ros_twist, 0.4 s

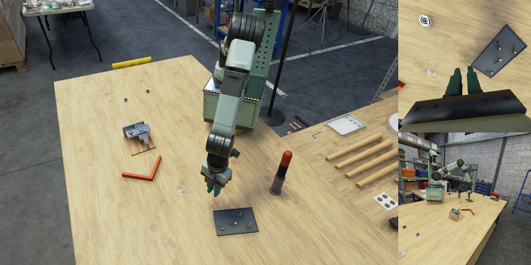R 496 48 89, 5 -2 -100, 32 95 -1, 17. Camera 1030 166 841, -71 -24 -66, -32 95 1

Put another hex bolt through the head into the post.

twist: {linear: {x: 0.036, y: 0.196, z: -0.075}, angular: {x: 0.03, y: 0.10, z: 0.48}}
gripper: {position: 0.017}
